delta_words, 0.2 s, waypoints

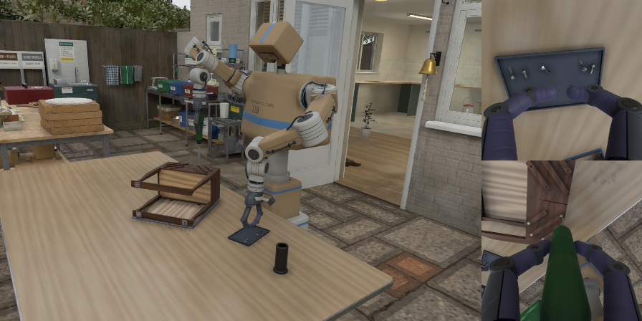R -175 326 1605, 0 100 1, 16 -1 99, 23, tips 0 -19 145, 0 20 146. L 60 614 1238, -7 100 -7, -59 -9 -80, 10, tips 0 14 130, 0 -13 131. Base. Camera 654, 1 28 96, 100 -4 0

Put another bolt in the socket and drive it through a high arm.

R up 1 tipaway 0 close 15t500528486i500460477 L right 10 up 1 away 4 tipaway 2 ccw 17 tipright 1 open 1i500500500 B500500499
